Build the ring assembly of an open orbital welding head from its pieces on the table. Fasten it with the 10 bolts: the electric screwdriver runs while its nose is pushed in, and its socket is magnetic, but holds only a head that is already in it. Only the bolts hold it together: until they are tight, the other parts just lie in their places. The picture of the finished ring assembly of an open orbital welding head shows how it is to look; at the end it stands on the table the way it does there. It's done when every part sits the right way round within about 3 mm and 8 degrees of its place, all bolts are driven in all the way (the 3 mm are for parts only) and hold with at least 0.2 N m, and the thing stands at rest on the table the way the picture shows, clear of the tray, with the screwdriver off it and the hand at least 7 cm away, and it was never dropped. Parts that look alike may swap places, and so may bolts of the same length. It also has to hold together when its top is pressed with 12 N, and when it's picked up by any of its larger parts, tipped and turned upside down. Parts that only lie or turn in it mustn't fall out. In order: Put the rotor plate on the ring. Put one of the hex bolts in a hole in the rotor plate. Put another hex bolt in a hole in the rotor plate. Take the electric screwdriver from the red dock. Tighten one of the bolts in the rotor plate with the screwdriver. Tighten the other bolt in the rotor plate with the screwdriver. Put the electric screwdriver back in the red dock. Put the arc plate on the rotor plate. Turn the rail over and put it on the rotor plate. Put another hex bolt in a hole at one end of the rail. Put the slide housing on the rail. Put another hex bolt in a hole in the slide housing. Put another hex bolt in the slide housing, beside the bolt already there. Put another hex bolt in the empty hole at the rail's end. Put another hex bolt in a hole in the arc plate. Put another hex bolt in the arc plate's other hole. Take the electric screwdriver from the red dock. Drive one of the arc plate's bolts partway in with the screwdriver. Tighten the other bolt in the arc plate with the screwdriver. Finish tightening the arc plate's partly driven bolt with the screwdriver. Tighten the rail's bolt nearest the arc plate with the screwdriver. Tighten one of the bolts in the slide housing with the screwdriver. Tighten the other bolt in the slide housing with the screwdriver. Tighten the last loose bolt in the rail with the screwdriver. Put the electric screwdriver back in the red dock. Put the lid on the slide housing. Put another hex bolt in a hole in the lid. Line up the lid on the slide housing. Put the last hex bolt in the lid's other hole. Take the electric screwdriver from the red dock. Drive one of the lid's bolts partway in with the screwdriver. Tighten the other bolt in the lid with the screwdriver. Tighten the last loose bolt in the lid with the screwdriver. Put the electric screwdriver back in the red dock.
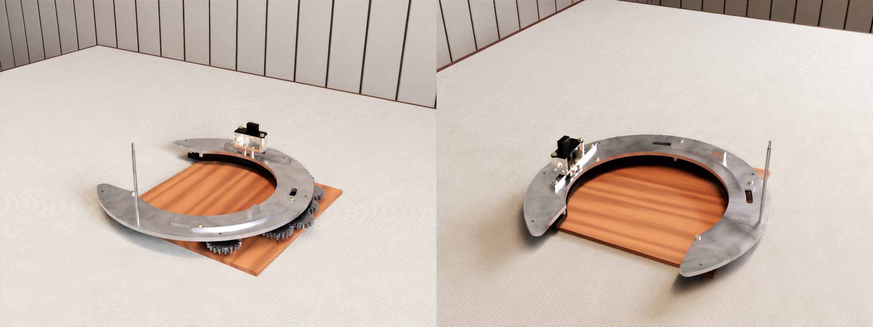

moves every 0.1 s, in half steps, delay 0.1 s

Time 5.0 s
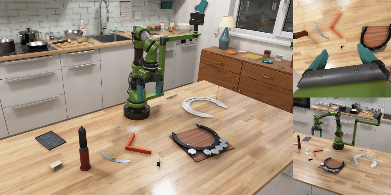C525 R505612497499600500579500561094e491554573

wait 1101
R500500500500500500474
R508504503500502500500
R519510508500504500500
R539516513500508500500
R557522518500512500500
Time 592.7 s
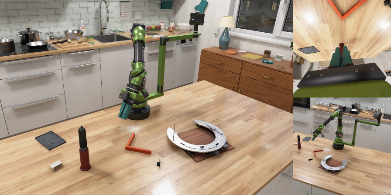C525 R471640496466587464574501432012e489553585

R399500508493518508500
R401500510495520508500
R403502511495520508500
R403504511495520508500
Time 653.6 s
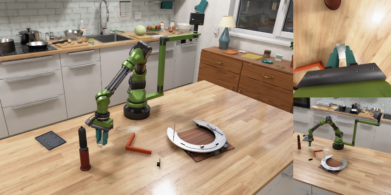C525 R449676494495599490408500538024e495570541

R500516500
R500508500
hold
hold
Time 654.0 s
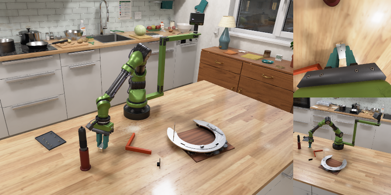C525 R449680494495599490408500538024e495572539

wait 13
R500502500
R500506500
R500508500
R500508500
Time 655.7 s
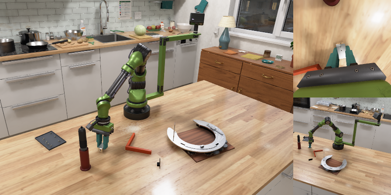C525 R449681494495599490408499538024e495572538

R502506500
R502504500
hold
hold
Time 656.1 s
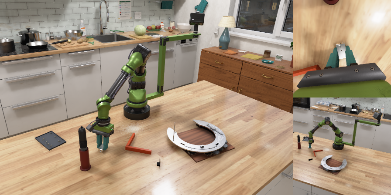C525 R449682494495599490408500538024e495572538

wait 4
R500500500500498500514
R500500500500498500510
hold
hold
hold
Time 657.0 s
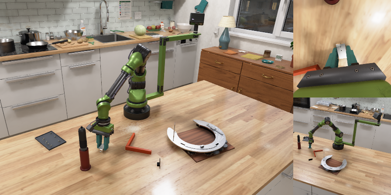C525 R449682494496599490407500537034e494572538

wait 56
R500494500
R500482500
R502468502502494498500
R502460502510484495500
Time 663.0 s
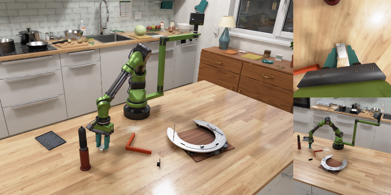C525 R449680494495599490407500537034e495572539

R502466502519472493500
R500484502526460496500
R500496500530454496533
R500498500530454498500
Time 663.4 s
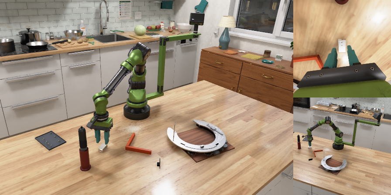C525 R450673494500600503402499517034e494572539

R502498500530454500500
R502498500530454502500
R502500500530454506500
R500500498529454508500
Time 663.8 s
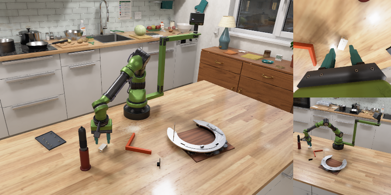C525 R450673494495597525402500482052e494578532

R500498498529454510500
R500498498527454512500
R500500498525454516500
R500500498525454518500
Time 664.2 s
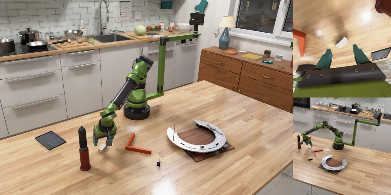C525 R450672494476588541415501448067e499584528

R500498500523454520500
R500498500520456522500
R502500500516458521500
R502500500512462521500
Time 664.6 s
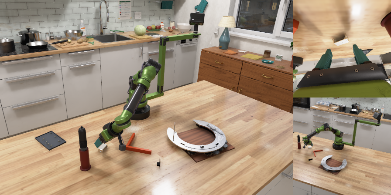C525 R450672494449575543438502422067e508587528

R500500500509470517500
R498504502507476515500
R498508502505484510500
R496510502502492506500
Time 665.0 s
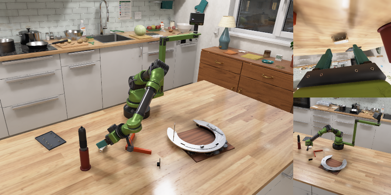C525 R450672494430563533459502409067e517589530

R496508502500496502500
hold
hold
R500500500
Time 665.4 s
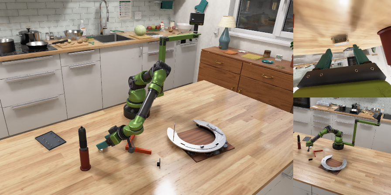C525 R449674494427561530463501407067e519590530

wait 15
R498504500
R496508502
R494512504
R494516504
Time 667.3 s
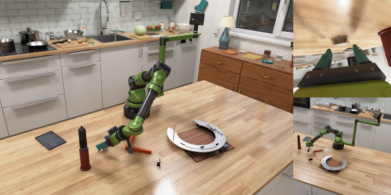C525 R449675494427561530462501407067e519591530

R494518504
R494516504
R496512502
R498508502
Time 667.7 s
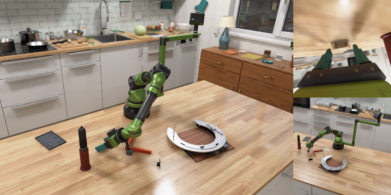C525 R447679495427561530462501407067e518593528

hold
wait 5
R500500500500500500460
R500500500500500500460
R500500500500500500460
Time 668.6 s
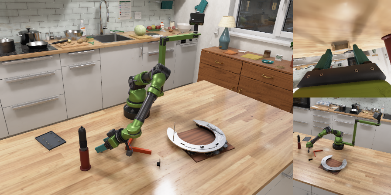C525 R447679495427561530462501407067e518593528

R500500500500500500460
R500500500502500500490
R500500500502500500490
R500502500500500500490
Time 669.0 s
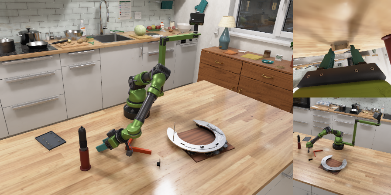C525 R447679495427561531463502407051e518593528

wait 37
R500500500
R500492500
R500480502e493482508
R502460502498492498500
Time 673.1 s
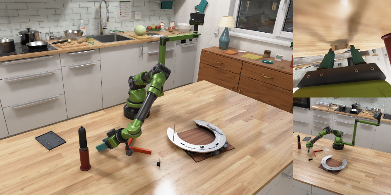C525 R447678495427561531463502407051e518593528

R506442502496482494500
R514430503497470490500
R520424506499462486500
R521426508499458484500
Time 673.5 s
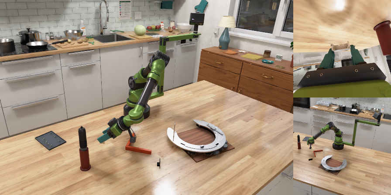C525 R449665496427566516480501402051e518580538

R521432508499456484500
R526438506501454484500
R530444504501454482500
R536450505503454482500
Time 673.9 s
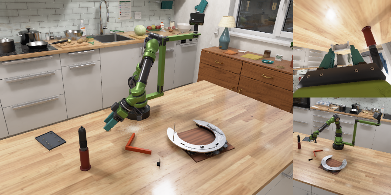C525 R455650497435576492515502401051e509562559

R544458503505454482500
R554466502507454485500
R560472499509454485500
R566478499511454485500
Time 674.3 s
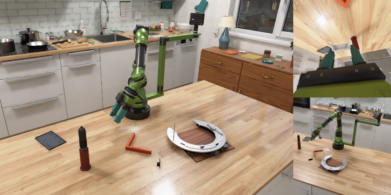C525 R466641498452584474549502413051e493554578

R568482499511454485500
R572486500511456487500
R576492498513456489500
R576496498515456489500
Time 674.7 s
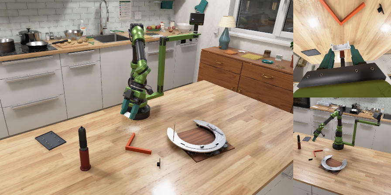C525 R482638497471591469576502435051e486553585

R578498498515456489500
R580500500515456491500
R580500502515458493500
R580500508514458495500
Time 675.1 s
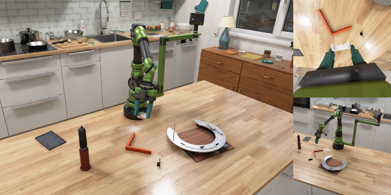C525 R499637497488595473593501464051e489553583

R581500512516456495500
R583500516516456497500
R581500516516458499500
R579500518516458499500
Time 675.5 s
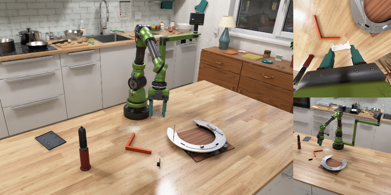C525 R517637500498598482600502497051e495553580

R577500522516458501500
R576500528516458503500
R578500530516458503500
R576500532516460505500
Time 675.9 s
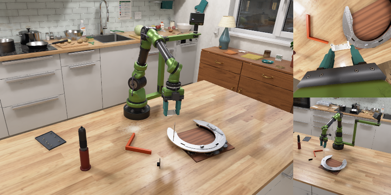C525 R535637505500600495596501529051e503555575

R574500534515460507500
R571500536513460507500
R571498538513460507500
R573500540513460509500
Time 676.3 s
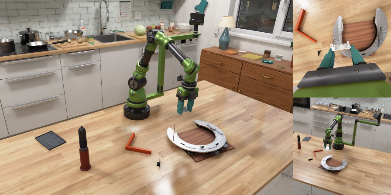C525 R551637512495600506582501557051e511558572

R571502542511460511500
R569504541511460511500
R569508541511458511500
R569512541509456513500
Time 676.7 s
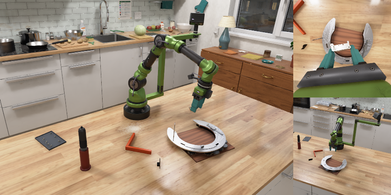C525 R567638521483598512560501580051e522563569

R567516541507456515500
R563520537507456515500
R558522533507456517500
R552530530505454516500
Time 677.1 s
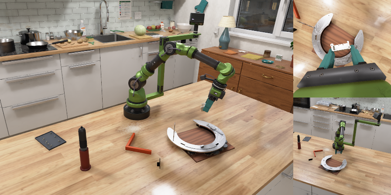C525 R582641530468594509529500596051e534572567

R548538528503454516500
R540544523501454518500
R535552519499452518500
R527556512497452516500
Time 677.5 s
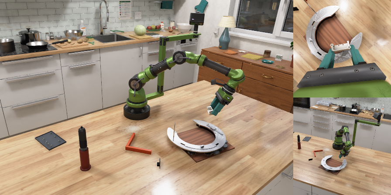C525 R592650535454589497494500600051e547584569

R520558506497454516500
R518554505495460514500
R515550507495464512500
R514544505495472510500
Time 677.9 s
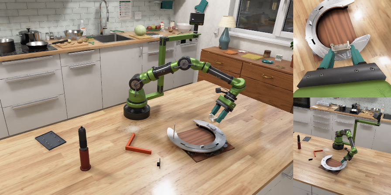C525 R596662537448583478461500592051e554593573

R512540501495478508500
R508532501498486504500
R504522502
R500514500500498500500
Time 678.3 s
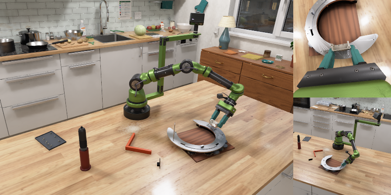C525 R599671538448579469448500586051e558598576

hold
R500500500
hold
hold
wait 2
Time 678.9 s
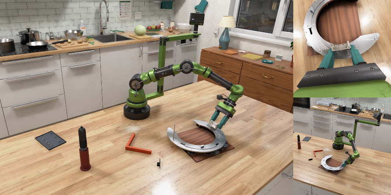C525 R599672538448579468448500585051e558599576

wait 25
R500502500
R500506500
R500508502498502500500
R502506502
R502504500
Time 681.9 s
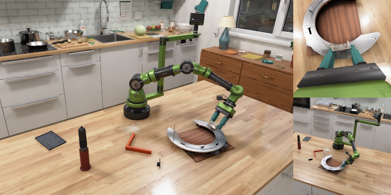C525 R599673538448579468448501586051e558599576

hold
R500504500
R500504500
R500504500
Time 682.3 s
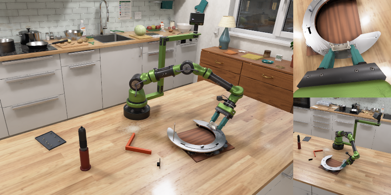C525 R599674538448579468448501586051e559600576

hold
hold
hold
hold
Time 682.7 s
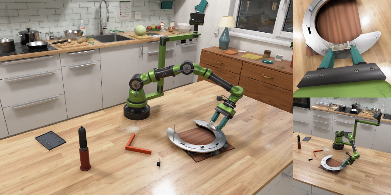C525 R599674538448579468448501586051e559600576

hold
hold
hold
hold
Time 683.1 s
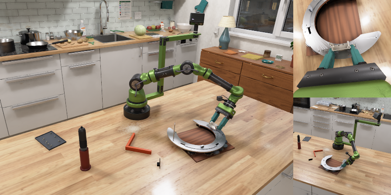C525 R599674538448579468448501586051e559600576

hold
hold
hold
hold
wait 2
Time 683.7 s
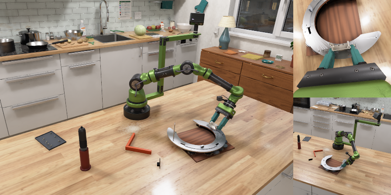C525 R599674538448579468448501586051e559600576

hold
hold
hold
hold
